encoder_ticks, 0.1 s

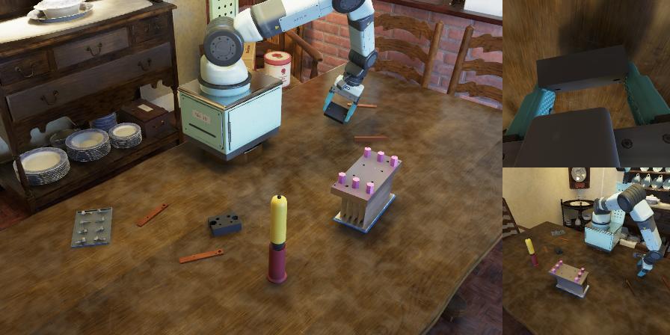R joints -44 63 31 100 -29 43 -20, 146 375 50, -24 -19 -95, 91 29 -29, 77. Camera 1024 -1010 877, -57 61 -55, 73 68 0
1551,2760,2397,3181,1715,2534,1815,77

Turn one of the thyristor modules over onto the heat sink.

1620,2756,2432,3242,1695,2436,1752,67
